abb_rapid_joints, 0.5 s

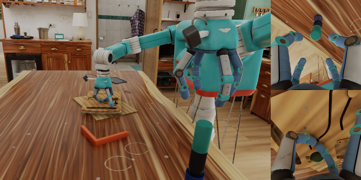R joints 76 16 -70 66 -106 85 38, 502 -17 796, 0 0 -100, -90 -43 0, 4, tips 0 -8 111, 94 0 110, 0 9 111, -96 0 108. L joints 74 118 -68 97 -68 99 1, 297 599 1052, -9 -3 -100, 100 3 -9, 69, tips 0 42 123, 42 0 123, 0 -41 123, -41 0 123. Torso joints 394. Base. Camera 477 953 1166, -12 -95 -30, -99 12 5
T_ROB_R: MoveAbsJ [76.2,15.6,-70.4,66.3,-105.7,85.2,38.4], vmax, fine, tool0;
T_ROB_R: g_MoveTo 3.8;
T_ROB_R: Set_thumb [0.0,-8.5,111.3];
T_ROB_R: Set_index [94.4,0.0,110.2];
T_ROB_R: Set_middle [0.0,8.7,111.3];
T_ROB_R: Set_ring [-96.1,0.0,108.4];
T_ROB_L: MoveAbsJ [74.0,117.5,-68.2,96.7,-67.9,99.1,0.7], vmax, fine, tool0;
T_ROB_L: g_MoveTo 69.4;
T_ROB_L: Set_thumb [0.0,41.5,123.1];
T_ROB_L: Set_index [41.8,0.0,123.3];
T_ROB_L: Set_middle [0.0,-41.2,123.4];
T_ROB_L: Set_ring [-41.4,0.0,123.2];
Set_torso [394.2];
Set_base [0.0,0.0,0.0];

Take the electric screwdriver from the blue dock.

T_ROB_R: MoveAbsJ [74.6,28.3,-68.3,81.8,-103.6,88.1,40.4], vmax, fine, tool0;
T_ROB_R: g_MoveTo 7.4;
T_ROB_R: Set_thumb [0.0,-10.4,111.3];
T_ROB_R: Set_index [97.2,0.0,107.4];
T_ROB_R: Set_middle [0.0,10.7,111.3];
T_ROB_R: Set_ring [-95.8,0.0,108.7];
T_ROB_L: MoveAbsJ [72.0,121.8,-71.6,102.7,-68.1,88.1,1.2], vmax, fine, tool0;
T_ROB_L: g_MoveTo 69.5;
T_ROB_L: Set_thumb [0.0,41.6,123.0];
T_ROB_L: Set_index [41.9,0.0,123.3];
T_ROB_L: Set_middle [0.0,-42.2,123.1];
T_ROB_L: Set_ring [-41.3,0.0,123.3];
Set_base [0.2,0.0,0.0];
